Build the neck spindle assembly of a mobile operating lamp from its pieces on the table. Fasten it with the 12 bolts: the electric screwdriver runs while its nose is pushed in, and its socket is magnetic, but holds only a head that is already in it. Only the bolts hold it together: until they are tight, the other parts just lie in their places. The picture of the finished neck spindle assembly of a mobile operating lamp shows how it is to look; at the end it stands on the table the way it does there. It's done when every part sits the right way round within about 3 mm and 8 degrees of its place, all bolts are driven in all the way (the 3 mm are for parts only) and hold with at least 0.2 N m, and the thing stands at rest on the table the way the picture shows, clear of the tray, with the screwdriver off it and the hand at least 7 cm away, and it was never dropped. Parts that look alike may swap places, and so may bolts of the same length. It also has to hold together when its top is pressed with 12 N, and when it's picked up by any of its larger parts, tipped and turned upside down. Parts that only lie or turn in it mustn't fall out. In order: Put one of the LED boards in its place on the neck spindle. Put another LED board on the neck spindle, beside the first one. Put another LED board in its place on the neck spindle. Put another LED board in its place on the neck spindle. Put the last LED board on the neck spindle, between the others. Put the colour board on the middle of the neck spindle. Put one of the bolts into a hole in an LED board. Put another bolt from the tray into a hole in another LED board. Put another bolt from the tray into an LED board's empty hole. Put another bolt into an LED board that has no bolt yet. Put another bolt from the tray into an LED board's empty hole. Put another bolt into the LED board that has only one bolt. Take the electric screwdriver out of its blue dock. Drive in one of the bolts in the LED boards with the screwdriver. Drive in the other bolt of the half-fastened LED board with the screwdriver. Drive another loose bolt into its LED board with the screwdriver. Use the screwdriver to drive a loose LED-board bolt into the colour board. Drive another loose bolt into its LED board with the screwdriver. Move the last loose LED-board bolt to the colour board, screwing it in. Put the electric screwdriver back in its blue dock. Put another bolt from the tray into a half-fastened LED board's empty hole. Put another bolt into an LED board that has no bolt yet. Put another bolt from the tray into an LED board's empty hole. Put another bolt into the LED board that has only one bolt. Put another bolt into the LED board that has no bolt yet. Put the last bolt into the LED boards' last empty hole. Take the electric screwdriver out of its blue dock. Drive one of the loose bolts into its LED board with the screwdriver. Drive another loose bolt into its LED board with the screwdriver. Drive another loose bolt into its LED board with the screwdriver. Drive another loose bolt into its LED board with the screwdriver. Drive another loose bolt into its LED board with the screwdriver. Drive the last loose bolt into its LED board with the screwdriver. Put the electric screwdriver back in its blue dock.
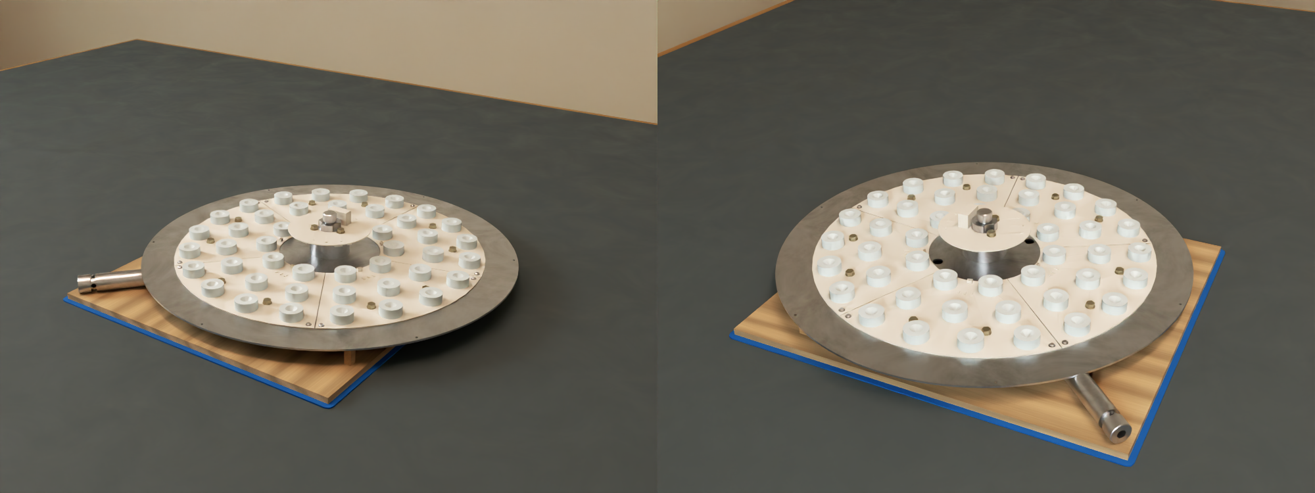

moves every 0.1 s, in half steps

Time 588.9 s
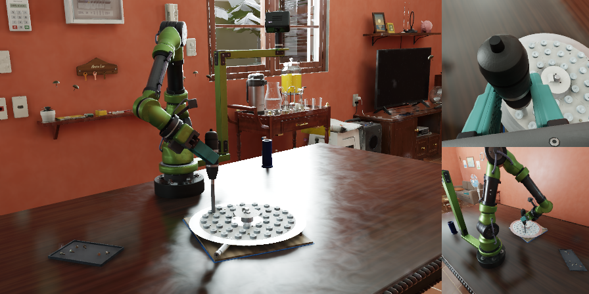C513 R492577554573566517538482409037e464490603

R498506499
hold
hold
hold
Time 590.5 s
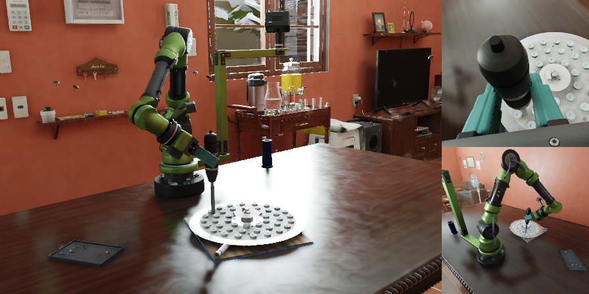C513 R492577546573561530538500407037e468495588

hold
hold
hold
hold
hold
hold
hold
hold
hold
hold
hold
hold
R500502500
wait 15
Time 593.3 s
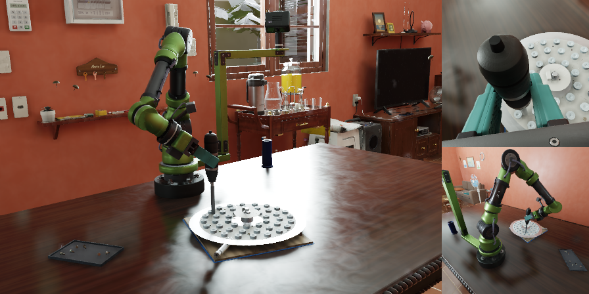C513 R492577546573561530538500407037e468495589

hold
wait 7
R501500498
R500498500
R500496500
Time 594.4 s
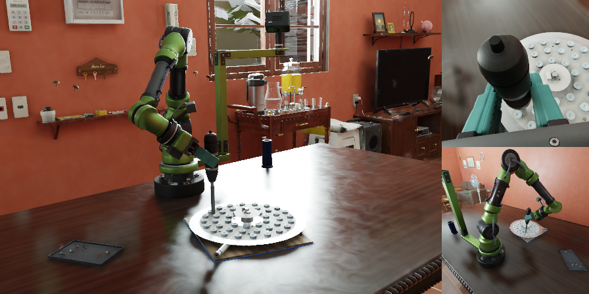C513 R492577547573561530538500407037e468495589

R500494500
R501492498
R501492498
R500490497
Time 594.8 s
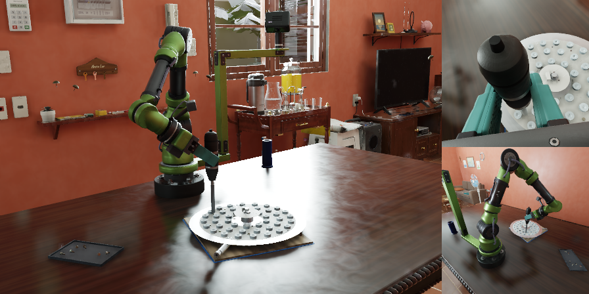C513 R492576546573562530538500407037e468494589

R498490499
R501490498
R509484495
R515482491
